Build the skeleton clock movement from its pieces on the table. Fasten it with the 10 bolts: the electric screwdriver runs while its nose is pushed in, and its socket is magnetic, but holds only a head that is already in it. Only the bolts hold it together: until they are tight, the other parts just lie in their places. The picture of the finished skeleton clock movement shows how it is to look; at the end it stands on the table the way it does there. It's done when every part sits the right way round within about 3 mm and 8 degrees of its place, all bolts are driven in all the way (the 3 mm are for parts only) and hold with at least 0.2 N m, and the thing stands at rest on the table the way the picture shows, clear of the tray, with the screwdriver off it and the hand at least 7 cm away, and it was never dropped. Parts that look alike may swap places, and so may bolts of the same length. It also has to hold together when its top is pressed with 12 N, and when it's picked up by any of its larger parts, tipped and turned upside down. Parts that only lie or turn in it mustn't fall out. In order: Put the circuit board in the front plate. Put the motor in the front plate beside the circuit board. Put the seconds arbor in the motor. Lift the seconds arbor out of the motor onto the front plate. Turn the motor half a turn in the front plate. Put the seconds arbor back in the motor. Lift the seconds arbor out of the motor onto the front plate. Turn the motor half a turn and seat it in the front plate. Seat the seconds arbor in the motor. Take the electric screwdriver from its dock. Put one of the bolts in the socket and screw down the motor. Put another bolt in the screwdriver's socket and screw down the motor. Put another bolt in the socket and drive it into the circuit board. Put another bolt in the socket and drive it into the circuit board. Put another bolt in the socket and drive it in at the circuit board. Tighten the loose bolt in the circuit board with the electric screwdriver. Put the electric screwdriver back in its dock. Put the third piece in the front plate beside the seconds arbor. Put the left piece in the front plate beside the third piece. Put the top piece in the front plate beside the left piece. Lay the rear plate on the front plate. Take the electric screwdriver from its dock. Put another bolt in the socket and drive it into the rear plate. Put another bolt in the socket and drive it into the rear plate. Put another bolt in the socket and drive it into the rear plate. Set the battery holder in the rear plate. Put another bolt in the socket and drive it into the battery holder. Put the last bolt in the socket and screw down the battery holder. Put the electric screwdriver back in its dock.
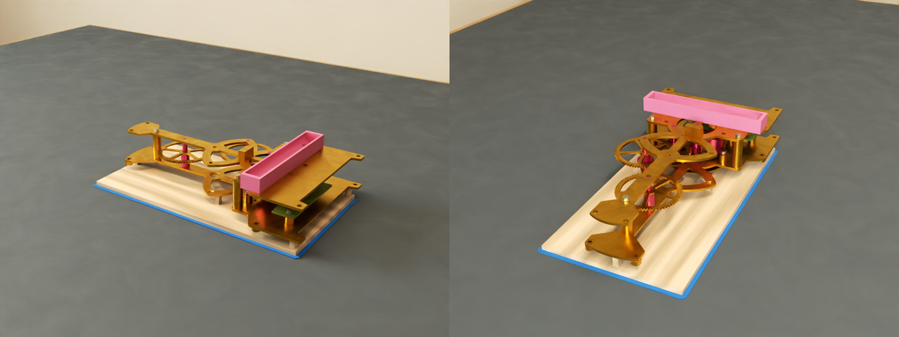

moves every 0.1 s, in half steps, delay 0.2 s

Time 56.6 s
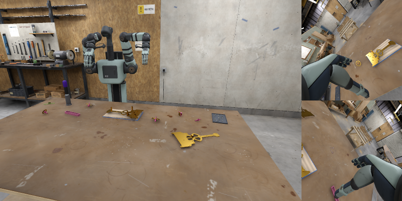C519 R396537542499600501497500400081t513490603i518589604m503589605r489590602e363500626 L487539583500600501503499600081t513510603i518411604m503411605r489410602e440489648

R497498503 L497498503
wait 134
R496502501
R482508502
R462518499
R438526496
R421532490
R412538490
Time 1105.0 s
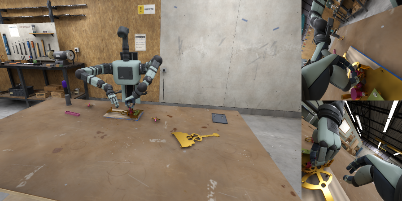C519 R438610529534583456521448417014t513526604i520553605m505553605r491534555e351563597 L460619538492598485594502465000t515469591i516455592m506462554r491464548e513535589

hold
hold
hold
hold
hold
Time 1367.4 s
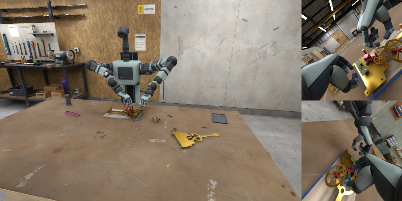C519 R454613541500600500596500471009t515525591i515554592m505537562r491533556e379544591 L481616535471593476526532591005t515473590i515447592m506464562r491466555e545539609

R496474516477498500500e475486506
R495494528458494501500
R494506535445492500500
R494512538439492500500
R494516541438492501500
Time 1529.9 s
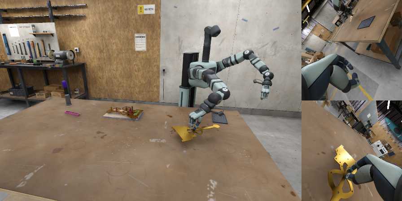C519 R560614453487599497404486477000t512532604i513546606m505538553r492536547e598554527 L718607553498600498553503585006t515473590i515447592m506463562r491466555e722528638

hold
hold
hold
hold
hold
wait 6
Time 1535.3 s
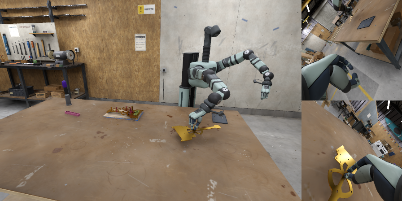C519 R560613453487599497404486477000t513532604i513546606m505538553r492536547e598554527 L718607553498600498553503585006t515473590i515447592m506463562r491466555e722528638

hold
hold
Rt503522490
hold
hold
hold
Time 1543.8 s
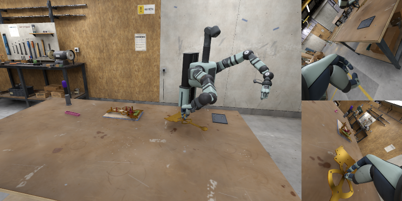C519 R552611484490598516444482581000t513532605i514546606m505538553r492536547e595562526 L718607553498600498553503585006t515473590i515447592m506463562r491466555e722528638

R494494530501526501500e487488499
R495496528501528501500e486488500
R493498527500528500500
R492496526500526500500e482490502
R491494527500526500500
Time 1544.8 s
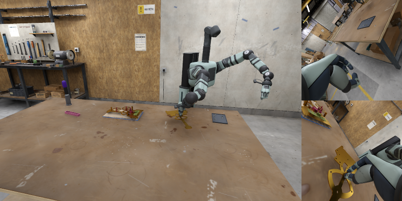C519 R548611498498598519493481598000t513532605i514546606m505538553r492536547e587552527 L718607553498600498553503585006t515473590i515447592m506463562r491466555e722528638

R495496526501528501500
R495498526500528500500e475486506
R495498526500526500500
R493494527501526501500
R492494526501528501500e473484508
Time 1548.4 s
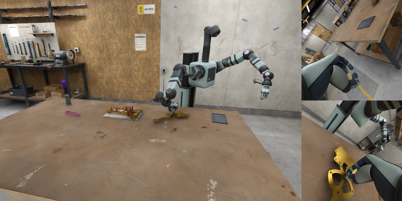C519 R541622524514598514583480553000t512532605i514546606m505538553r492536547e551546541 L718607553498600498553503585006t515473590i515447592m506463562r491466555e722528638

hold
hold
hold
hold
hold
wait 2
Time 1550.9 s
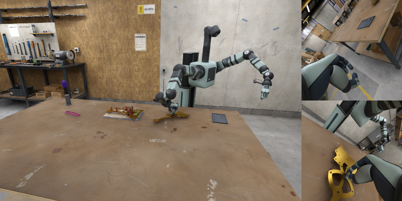C519 R541623524515598514583480553000t512532605i513546606m505538553r492536547e551547541 L718607553498600498553503585006t515473590i515447592m506463562r491466555e722528638

R503502503
R501502504
R499500504
hold
hold
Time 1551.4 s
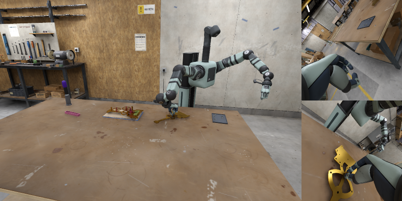C519 R541625524515598514583480553000t512532605i513546606m505538553r492536547e550548541 L718607553498600498553503585006t515473590i515447592m506463562r491466555e722528638

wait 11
R501500504t503517493i504479490
Rt501507498i501492497
Rt500499500i500501500
hold
Ri500501500
Rt500499500
Rt500497500i499502500
Rt500493500i499507499m500500502r500499502
Rt500492500m500499505r500498505
Rt501492500i500504500m500499504r500498505
Rt501492500i500501500m500499505r500499505
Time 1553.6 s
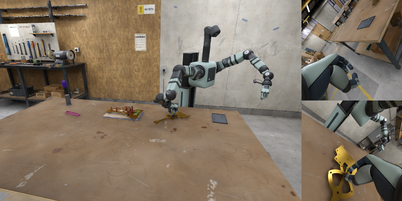C519 R541625524515598514583480553004t512528604i513552606m505538554r492535548e550548541 L718607553498600498553503585006t515473590i515447592m506463562r491466555e722528638

Rm500500504r500500504
Rm500500504r500500503
hold
Rt500496501
Rm500500501
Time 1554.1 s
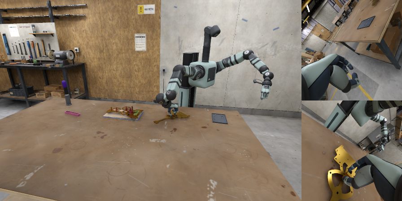C519 R541625524515598514583480553010t513523604i513554605m506537562r492534555e550548541 L718607553498600498553503585006t515473590i515447592m506463562r491466555e722528638

Rt500497502
hold
R500490503
R500474503
R500460503t500501500
R500450503t500504499
R501454504
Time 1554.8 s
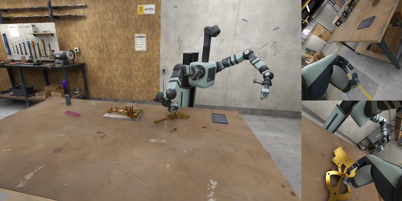C519 R541619524515598514583480553012t513521605i513554605m506537562r492534555e552545541 L718607553498600498553503585006t515473590i515447592m506463562r491466555e722528637

R500464503
R499476501
hold
R499496504
hold
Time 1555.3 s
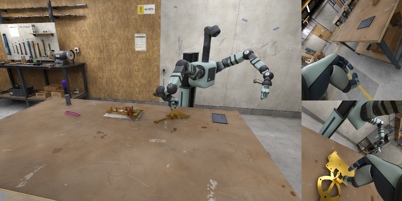C519 R541612524515598514583480553009t513524604i513554605m506537562r492534555e555539541 L718607553498600498553503585006t515473590i515447592m506463562r491466555e722528638

hold
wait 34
R503498503496498499500
R513498501491488495500
R523500500487476488500
R532500498480464481500
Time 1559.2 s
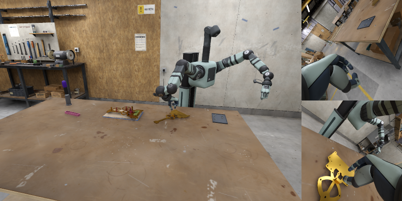C519 R542612524515598512582481555009t513524604i513554605m506537562r492534555e555538541 L718607553498600498553503585006t515473590i515447592m506463562r491466555e722528638

R542502496474456475500
R545502496471450472500
R547500495470448471500
R548500491468446470500
R549502489467446471500
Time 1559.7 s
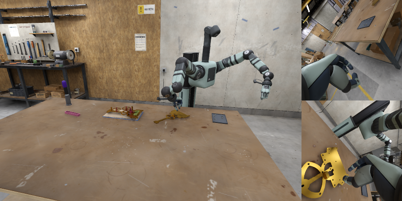C519 R554613522536593499545483588009t513524604i513554605m506537562r492534555e555533543 L718607553498600498553503585006t515473590i515447592m506463562r491466555e722528638

R549504492468448472500
R549502495470448471500
R551498496471448469500
R554492496470446471500
R552490495470448471500
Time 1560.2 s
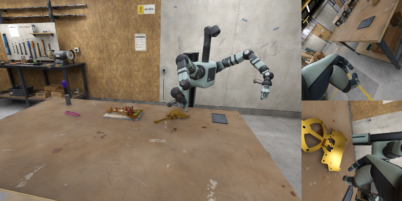C519 R566613519559581497500503600009t513524604i513554605m506537562r492534555e556529545 L718607553498600498553503585006t515473590i515447592m506463562r491466555e722528638

R551492493471448469500
R551492493470448468500
R551492493468448470500
R551490493470448471500
R551486496470446471500
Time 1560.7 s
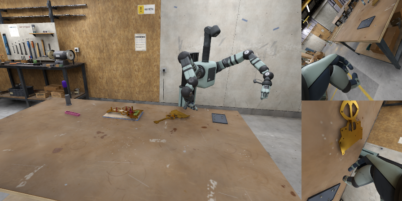C519 R581611517578562511459537583009t513524604i513554605m506537562r492534555e559525546 L718607553498600498553503585006t515473590i515447592m506463562r491466555e722528638

R551484499470446471500
R550482500468446472500
R548480502470446474500
R547478500470446474500
R547480500470446474500
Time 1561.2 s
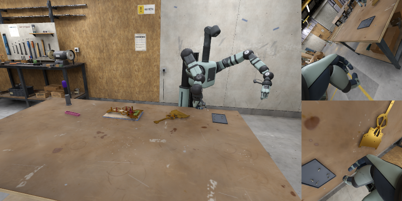C519 R596607516579547539440571536009t513524604i513554605m506537562r492534555e565519547 L718607553498600498553503585006t515473590i515447592m506463562r491466555e722528638

R547480500470446474500
R547480500470446474500
R548478502468446472500
R550476500468446475500
R551474502466446478500
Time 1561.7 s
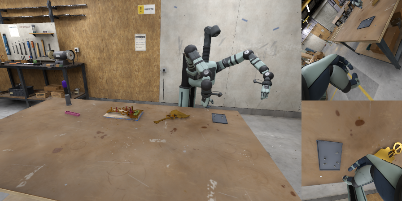C519 R608602516563544564455588484009t513524604i513554605m506537562r492534555e570514549 L718607553498600498553503585006t515473590i515447592m506463562r491466555e722528638

R550476500466446481500
R548474499466446481500
R548474502466446481500
R547474503464446479500
R545474505463446481500
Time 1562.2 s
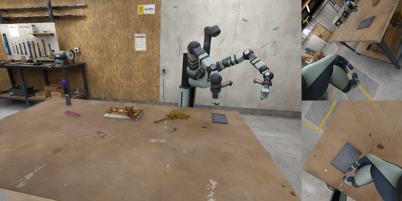C519 R621596516536557574491581441009t513524604i513554605m506537562r492534555e577507553 L718607553498600498553503585006t515473590i515447592m506463562r491466555e722528638

R544472506464446482500
R543470505463446484500
R543468505460446484500
R543464505457448487500
R540464505456450491500
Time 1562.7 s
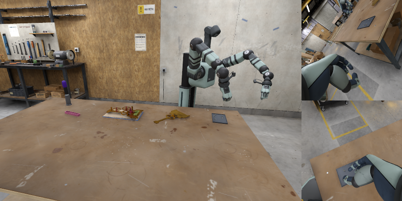C519 R632589516511578561538554425009t513524604i513554605m506537562r492534555e582502559 L718607553498600498553503585006t515473590i515447592m506463562r491466555e722528637

R540462505455452490500
R541460506455452490500e533474543
R540460508453450491500e555472553
R538462506456452491500e559476548
R530470506466462492500e545486534
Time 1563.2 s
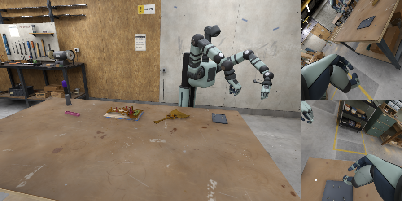C519 R642581515498596529572522434009t513524604i513554605m506537562r492534555e590494571 L718607553498600498553503585006t515473590i515447592m506463562r491466555e722528637

R520478502473470493500e530494523
R513486501480478495500
R507492501486486497500
R503496503493494499500
hold
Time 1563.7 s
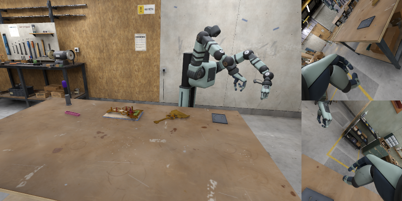C519 R649575515498600501589502455009t513524604i513554605m506537562r492534555e596492578 L718607553498600498553503585006t515473590i515447592m506463562r491466555e722528638

R500498503
hold
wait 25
B500500494
B500500484
B500500473
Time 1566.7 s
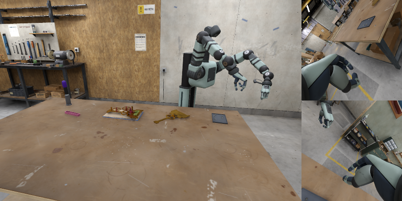C519 R648574515499600499590501456009t513524604i513554605m506537562r492534555e596492578 L718607553498600498553503585006t515473590i515447592m506463562r491466555e722528637

B500500463
B500500452
B500500444
B500500436
B500500430
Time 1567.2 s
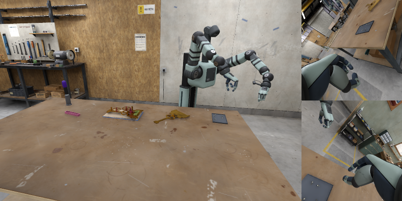C519 R624575511499600500581501441009t513524604i513554605m506537562r492534555e585492582 L699607537497600498567503574006t515473590i515447592m506463562r491466555e718528621

B500500426
B500500423
B500500421
B500500421
B500500423
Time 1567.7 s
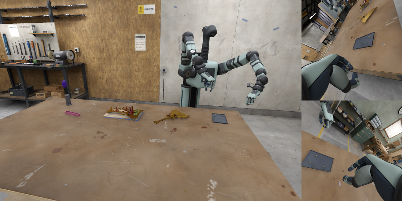C519 R589575514499600500563501423009t513524604i513554605m506537562r492534555e568492594 L668607520497600499584503555006t515473590i515447592m506463562r491466555e707528595

B500500427
B500500433
B500500439
B500500447
B500500455
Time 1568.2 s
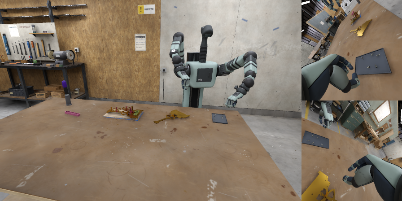C519 R554575527499600500541501409009t513524604i513554605m506537562r492534555e555492609 L632607512497600500595503531006t515473590i515447592m506463562r491466555e689528573

B500500466
B500500477
B500500489
B500498497
B500494500
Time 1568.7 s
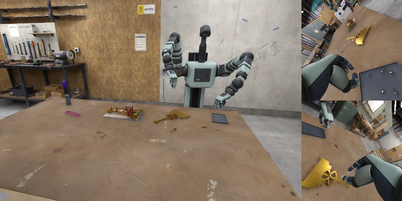C519 R540575535499600500530501405009t513524604i513554605m506537562r492534555e551492616 L616607511497600500598503520006t515473590i515447592m506463562r491466555e680528566

B499488501
B498482501
B498476500
B498471500
B497466500
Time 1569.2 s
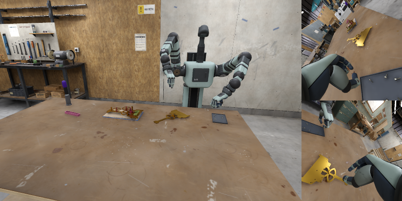C519 R533574536498600501530501405009t513524604i513554605m506537562r492534555e543492617 L609607512496600500598504520006t515473590i515447592m506463562r491466555e672528567

B497460501
B496455501
B496451501
B496447500
B496443501
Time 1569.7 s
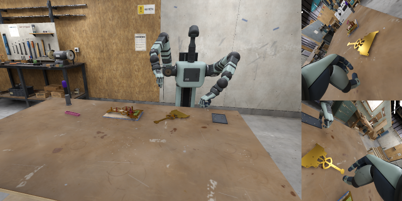C519 R508574539499600500530501405009t513524604i513554605m506537562r492534555e521492620 L584607515497600500598503520006t515473590i515447592m506463562r491466555e650528569

B495439501
B495436501
B495434501
B494433501
B494431501
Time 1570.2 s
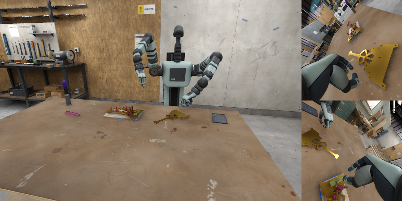C519 R478574542499600500530501405009t513524604i513554605m506537562r492534555e488492623 L554607518497600500598503520006t515473590i515447592m506463562r491466555e617528573

B494429501
B495429501
B495430500
B494429501
B494431501
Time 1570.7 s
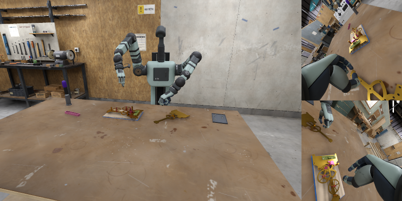C519 R441574546499600500531501405009t513524604i513554605m506537562r492534555e450492627 L516607522497600500598503521006t515473590i515447592m506463562r491466555e580528578

B495433501
B495435501
B495436501
B495440501
B495443501
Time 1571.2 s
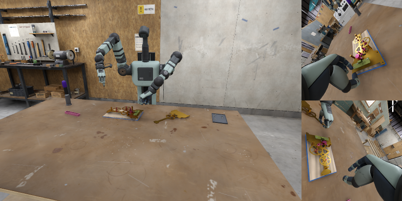C519 R402575550499600501531501405009t513524604i513554605m506537562r492534555e414492631 L478607527497600500598503521006t515473590i515447592m506463562r491466555e544528582

B496448501
B496451500
B497456500
B497461501
B497467501
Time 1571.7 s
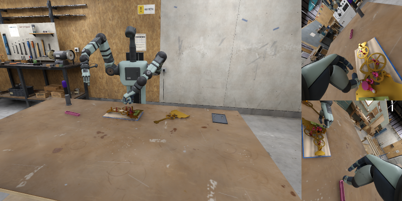C519 R375575552499600500531501405009t513524604i513554605m506537562r492534555e387492634 L451607530497600500598503521006t515473590i515447592m506463562r491466555e516528585

B497472500
B498477500
B499483500
B499489500
hold
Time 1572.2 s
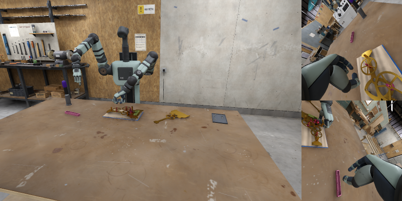C519 R363575554499600500532501405009t513524604i513554605m506537562r492534555e373492635 L439607531497600500598503521006t515473590i515447592m506463562r491466555e502528587

hold
hold
hold
hold
hold
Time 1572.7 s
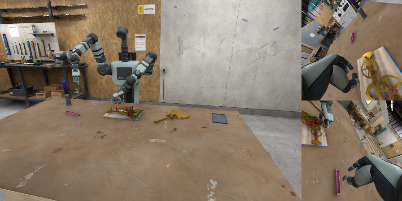C519 R362574554499600500532501405009t513524604i513554605m506537562r492534555e371492636 L438607531497600500598503521006t515473590i515447592m506463562r491466555e501528587

hold
hold
hold
hold
hold
hold
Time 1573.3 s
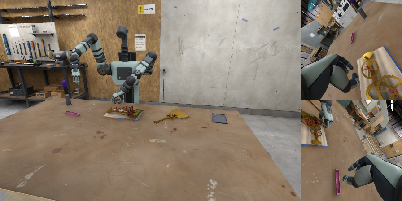C519 R362575554499600500531501405009t513524604i513554605m506537562r492534555e371492636 L438607531497600500598503521006t515473590i515447592m506463562r491466555e501528587

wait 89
B496500500
B489501500
B486501500
B491501500
hold
hold
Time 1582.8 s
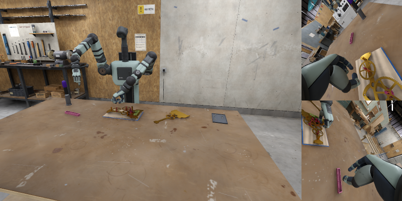C519 R363574558499600500531501405009t513524604i513554605m506537562r492534555e372492640 L439607536497600500598503521006t515473590i515447592m506463562r491466555e502527591

hold
hold
hold
hold
hold
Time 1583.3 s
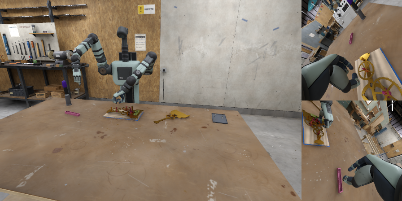C519 R363575558499600501531501405009t513524604i513554605m506537562r492534555e372492640 L439608535497600500598503521006t515473590i515447592m506463562r491466555e502528591

hold
hold
hold
Lt500501501i500499501
Lt500507507i498492508
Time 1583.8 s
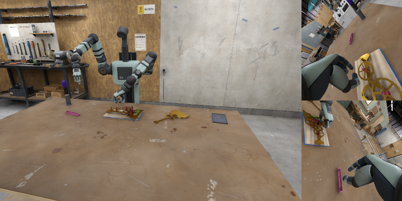C519 R363575558499600501532501405009t513524604i513554605m506537562r492534555e372492640 L439608535497600500598503521006t515473590i515447592m506463562r491466555e502528591

Lt499520513i497478513
Lt499529512i498470510
Lt500527506i500475503
Lt499517500i501486498
Lt499509499
